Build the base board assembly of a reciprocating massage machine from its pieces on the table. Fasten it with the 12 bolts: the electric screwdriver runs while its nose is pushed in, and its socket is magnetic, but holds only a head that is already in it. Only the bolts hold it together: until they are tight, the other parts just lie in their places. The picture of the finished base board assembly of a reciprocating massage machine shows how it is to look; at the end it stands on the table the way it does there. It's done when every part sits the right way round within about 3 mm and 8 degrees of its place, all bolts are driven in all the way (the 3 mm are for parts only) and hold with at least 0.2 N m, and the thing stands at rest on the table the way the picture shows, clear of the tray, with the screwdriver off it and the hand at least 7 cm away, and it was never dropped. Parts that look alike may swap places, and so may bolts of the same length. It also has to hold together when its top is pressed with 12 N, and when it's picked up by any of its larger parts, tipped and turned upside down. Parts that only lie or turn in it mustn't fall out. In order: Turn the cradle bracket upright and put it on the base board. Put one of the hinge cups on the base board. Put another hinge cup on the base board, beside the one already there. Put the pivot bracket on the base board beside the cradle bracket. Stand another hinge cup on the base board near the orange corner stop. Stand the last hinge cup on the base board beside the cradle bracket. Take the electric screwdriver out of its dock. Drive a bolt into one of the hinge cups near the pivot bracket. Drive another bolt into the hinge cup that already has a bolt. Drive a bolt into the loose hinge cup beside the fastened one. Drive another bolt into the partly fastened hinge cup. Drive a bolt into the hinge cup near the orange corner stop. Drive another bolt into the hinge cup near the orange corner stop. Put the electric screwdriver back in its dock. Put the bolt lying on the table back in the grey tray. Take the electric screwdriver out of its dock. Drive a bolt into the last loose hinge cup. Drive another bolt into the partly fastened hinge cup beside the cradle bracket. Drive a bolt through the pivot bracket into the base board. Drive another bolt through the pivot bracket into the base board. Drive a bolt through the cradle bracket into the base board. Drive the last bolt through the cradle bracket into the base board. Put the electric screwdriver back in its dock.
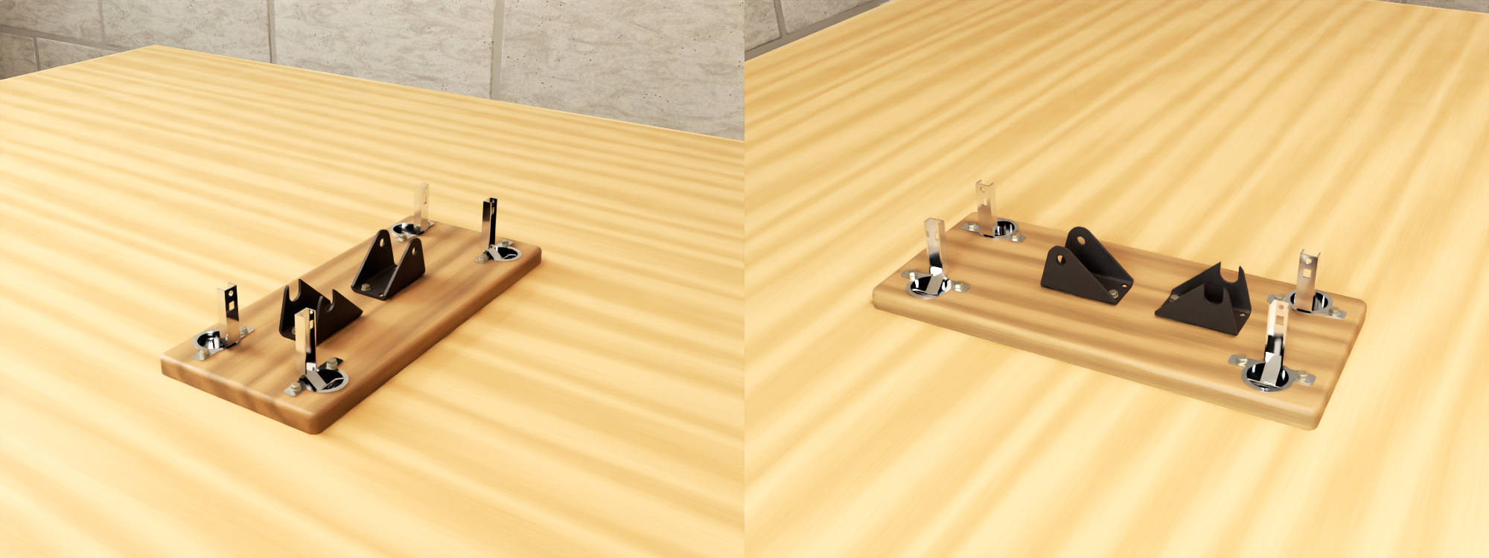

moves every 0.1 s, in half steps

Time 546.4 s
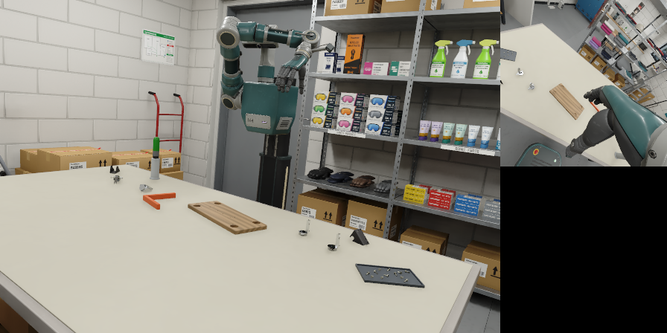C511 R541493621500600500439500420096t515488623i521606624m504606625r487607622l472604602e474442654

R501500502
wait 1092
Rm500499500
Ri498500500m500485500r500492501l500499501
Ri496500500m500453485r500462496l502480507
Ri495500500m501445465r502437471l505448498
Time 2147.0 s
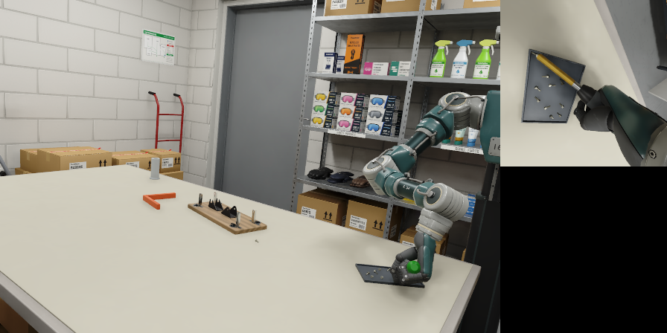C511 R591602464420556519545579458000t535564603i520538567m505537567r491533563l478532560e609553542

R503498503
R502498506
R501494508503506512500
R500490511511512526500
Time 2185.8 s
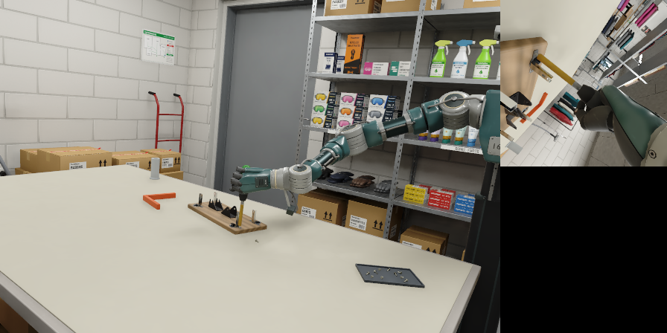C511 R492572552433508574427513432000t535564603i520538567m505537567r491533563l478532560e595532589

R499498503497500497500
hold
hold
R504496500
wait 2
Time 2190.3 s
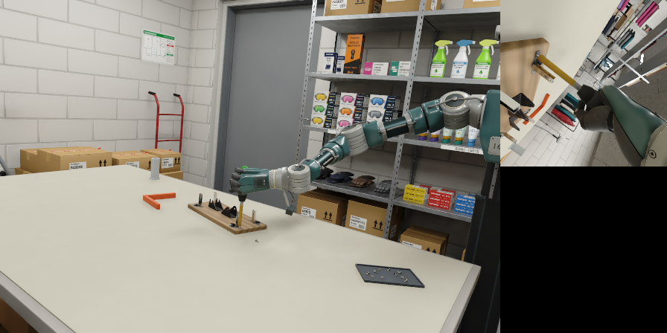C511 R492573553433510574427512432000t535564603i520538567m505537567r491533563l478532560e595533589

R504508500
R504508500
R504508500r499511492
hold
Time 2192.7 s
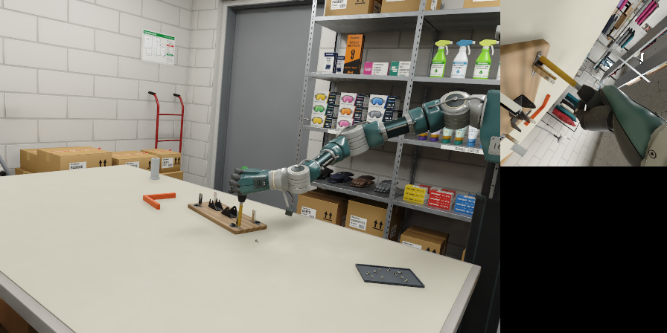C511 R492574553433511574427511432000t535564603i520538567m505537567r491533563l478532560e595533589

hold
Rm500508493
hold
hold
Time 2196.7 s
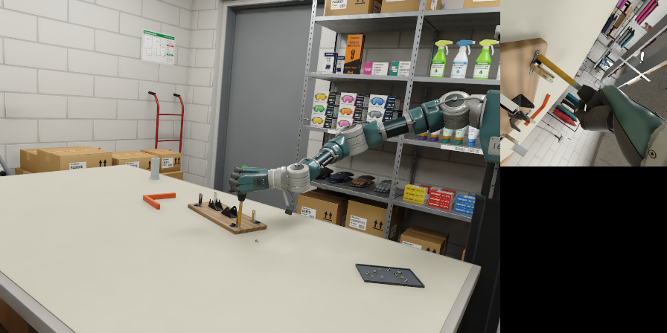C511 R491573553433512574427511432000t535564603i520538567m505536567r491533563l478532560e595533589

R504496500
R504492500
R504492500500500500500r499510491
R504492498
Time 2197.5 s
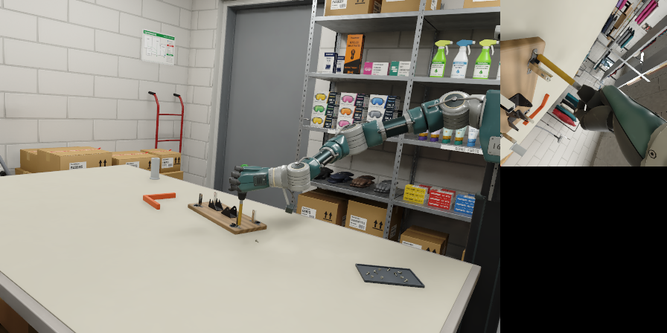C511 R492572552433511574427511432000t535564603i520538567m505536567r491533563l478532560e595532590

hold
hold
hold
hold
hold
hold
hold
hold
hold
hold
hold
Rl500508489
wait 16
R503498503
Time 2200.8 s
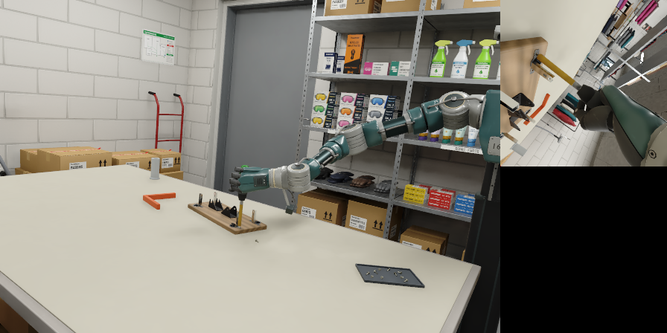C511 R492572553433511574427511432000t535564603i520538567m505536567r491533563l478532560e595532590

R503500503
R503502501
R503504501
R503506501
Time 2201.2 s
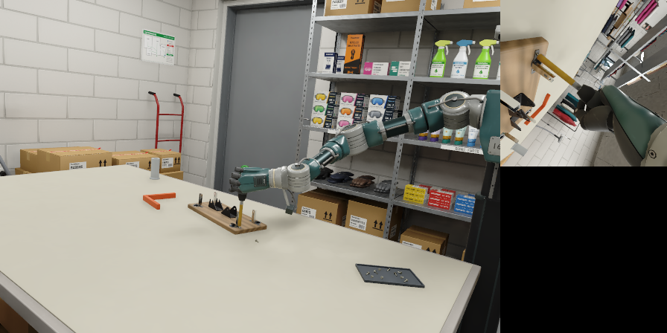C511 R492573553433512574427511432000t535564603i520538567m505536567r491533563l478532560e595532590

R503508501
R504508498
hold
R504506498
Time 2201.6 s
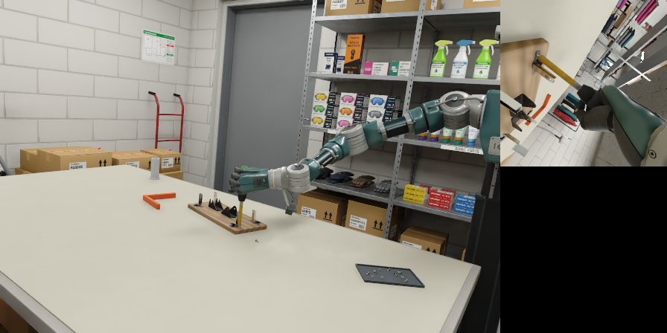C511 R492573553434512574427511432000t535564603i520538567m505536567r491533563l478532560e595533590

hold
R504506500
hold
hold
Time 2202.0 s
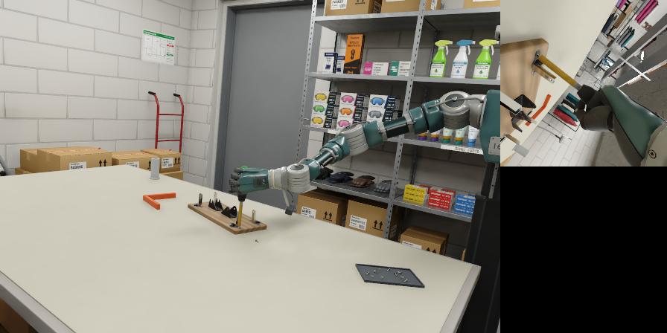C511 R492573553434513574427510432000t535564603i520538567m505536567r491533563l478532560e595533590

hold
hold
R504506500
R504508500
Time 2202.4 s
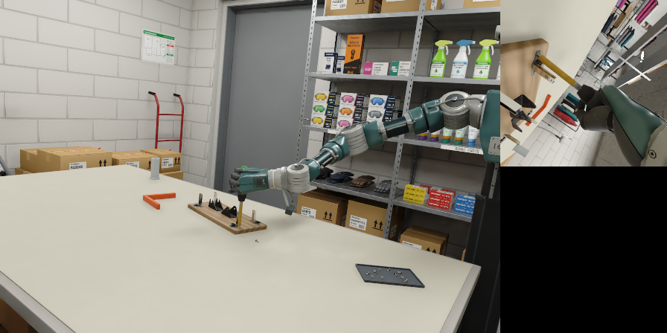C511 R491574553434513574427510432000t535564603i520538567m505536567r491533563l478532560e595533590

hold
hold
hold
R506508499
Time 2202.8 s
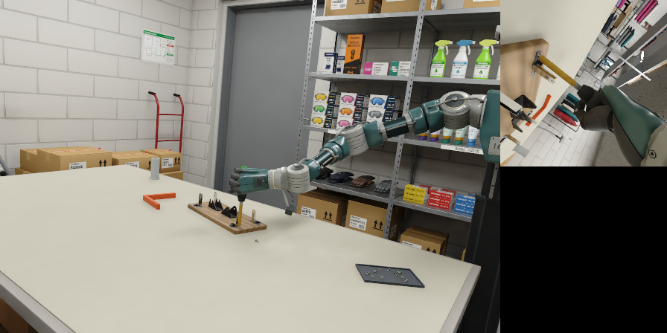C511 R491574553434513574427510432000t535564603i520538567m505536567r491533563l478531560e595533590

hold
hold
hold
hold
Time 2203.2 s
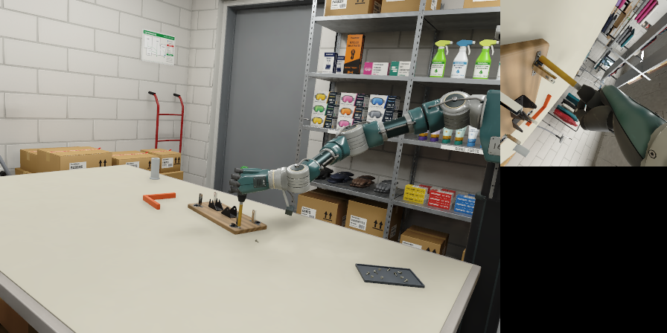C511 R492574553434513574427510433000t535564603i520538567m505536567r491533563l478531560e595533590

Rl501509488
R504510500
hold
hold
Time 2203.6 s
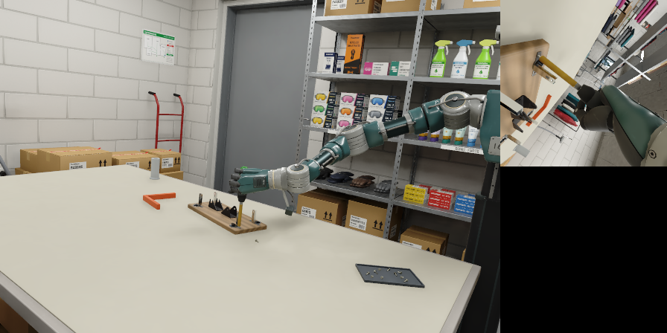C511 R492574554434513574427510432000t535564603i520538567m505536567r491533563l478532560e595533589

R504498500502500499500
hold
hold
hold
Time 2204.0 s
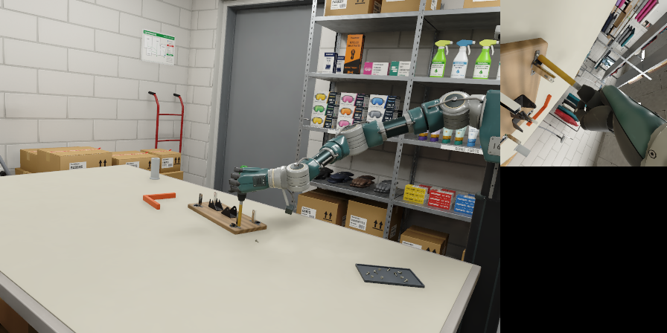C511 R491573554434514574427510433000t535564603i520538567m505536567r491533563l478532560e595533590

hold
hold
Rr498511492l500508489
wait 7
Rr499511491
Ri501509490m500508494
hold
hold
hold
Rm500508493
hold
hold
hold
Rr499510491
hold
Ri501509489
hold
R506502498505498502500
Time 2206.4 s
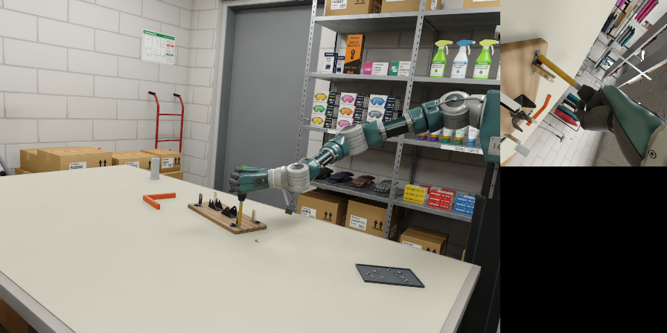C511 R492573554434514574427510433000t535564603i520538567m506537567r491533563l478532560e595533590

R506498498
R504496500
R504492500
R504490500
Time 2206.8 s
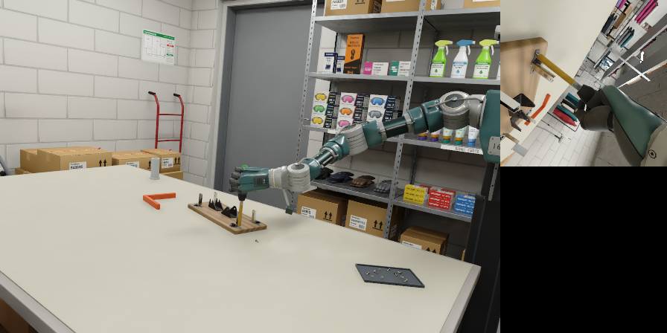C511 R492573553433512574427511432000t535564603i520538567m506537567r491533563l478532560e595532590

hold
R504492500
hold
hold
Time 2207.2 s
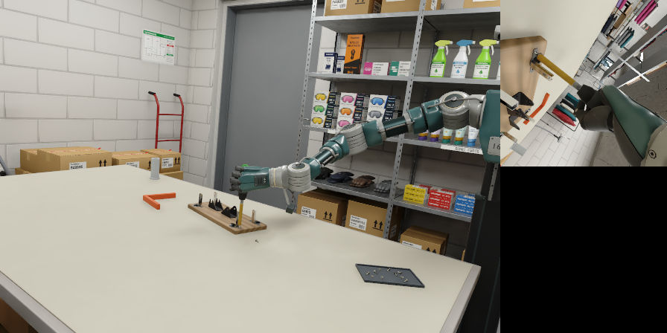C511 R492572553433511574427511432000t535564603i520538567m506537567r491533563l478532560e595532591

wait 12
Rm499507492
Ri500508489
hold
Rm500508493
Rl500508489
hold
hold
hold
hold
Rr500511492
hold
hold
hold
hold
Rr499510491
hold
Ri501509489r498510491
R505498502
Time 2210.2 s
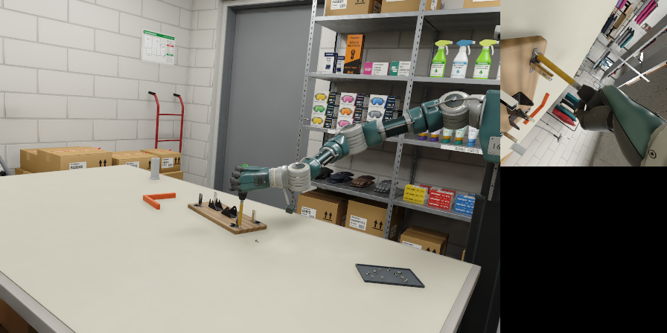C511 R492572553433511574427511432000t535564603i520538567m505536567r491533563l478531560e595532591

Rm500508494
R503500503
R503502501
R504502500
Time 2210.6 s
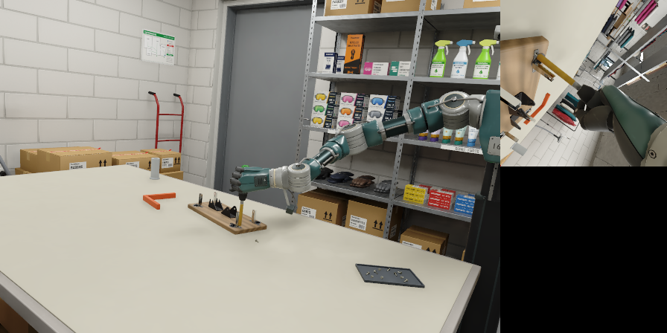C511 R492573554433511574427511432000t535564603i520538567m505537567r491533563l478531560e595532591

R503502503
R503504503
R503506501m500508493
hold
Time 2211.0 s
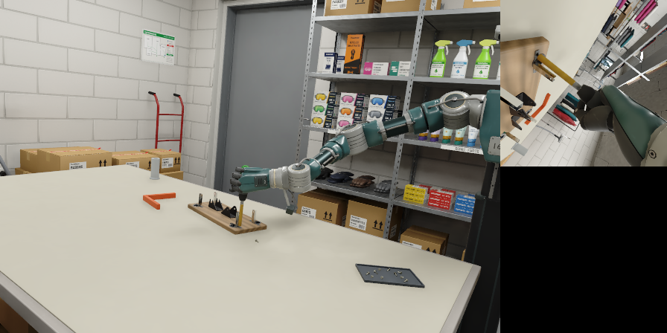C511 R492573554433512574427510432000t535564603i520538567m505537567r491533563l478531560e595532591

R502506499
R504506498502500499500
hold
hold
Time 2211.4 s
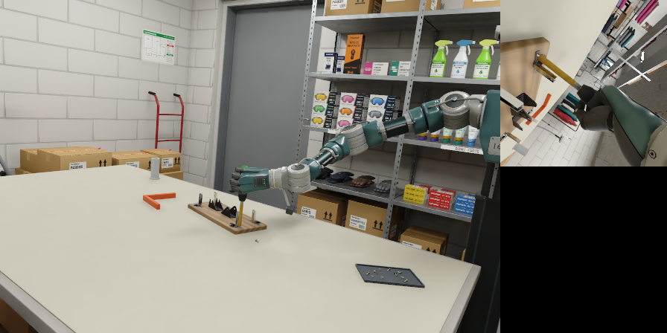C511 R492573554434512574427511433000t535564603i520538567m506537567r491533563l478531560e595533590

R504506500
Rr499511492
hold
Rl501509489
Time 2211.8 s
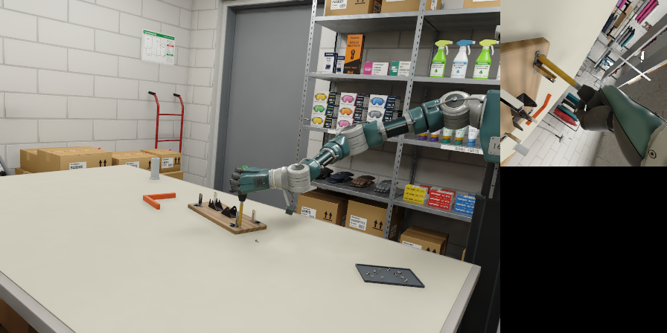C511 R492573554434513574427510433000t535564603i520538567m506537567r491533563l478531560e595533590

hold
R504506500
hold
hold
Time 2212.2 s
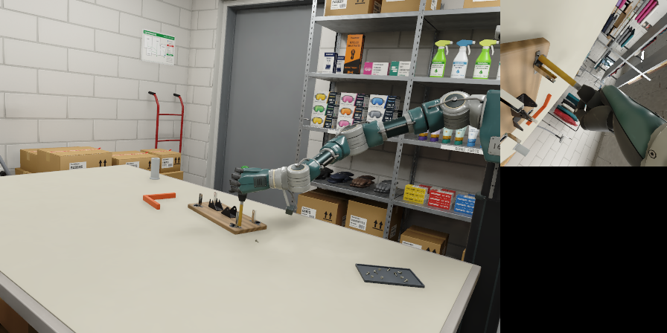C511 R492574554434513574427510433000t535564603i520538567m506537567r491533563l478532560e595533590

hold
R506508499
Rl500508489
Rr499510491
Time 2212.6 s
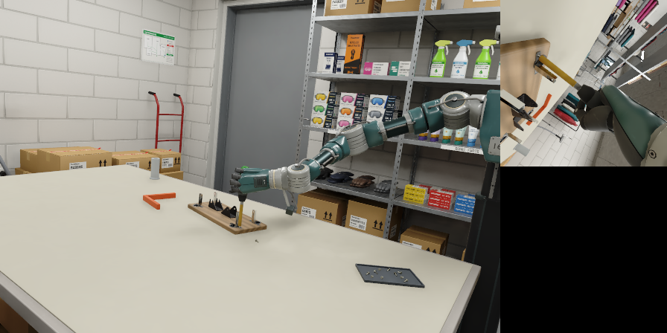C511 R492574554434513574427510433000t535564603i520538567m506537567r491533563l478532560e595533590

hold
R504508498
hold
hold
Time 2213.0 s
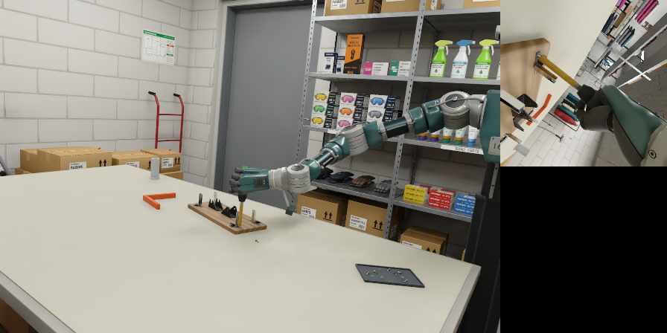C511 R492574554434513574427510433000t535564603i520538567m506537567r491533563l478532560e595533590

hold
hold
R506508498
hold
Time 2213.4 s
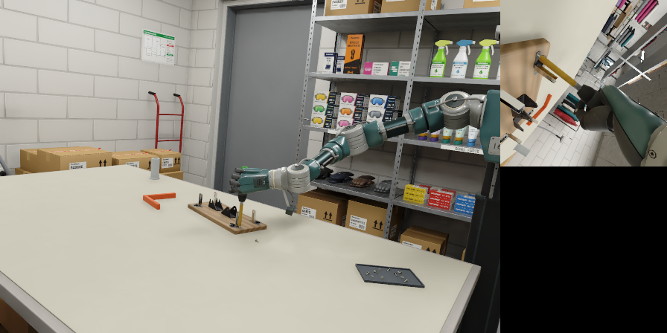C511 R492574554434513574427510433000t535564603i520538567m506537567r491533563l478532560e595533590

hold
Rm499508493
R504508500
hold
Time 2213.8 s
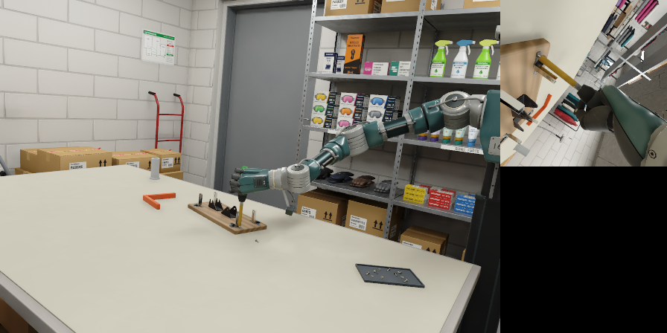C511 R492574554434513574427510433000t535564603i520538567m505537567r491533563l478532560e595533590

hold
Rm500508493
hold
hold
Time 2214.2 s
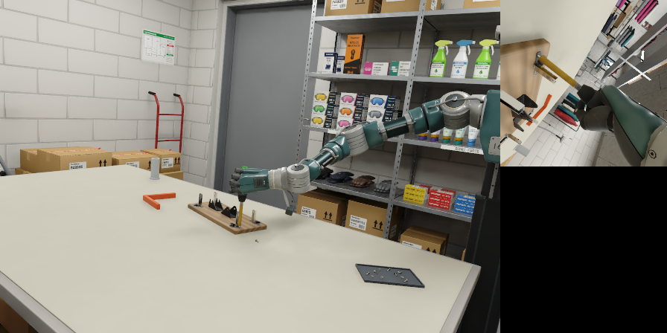C511 R492574554434513574427510433000t535564603i520538567m505537567r491533563l478532560e595533590

hold
hold
hold
Rm500508493
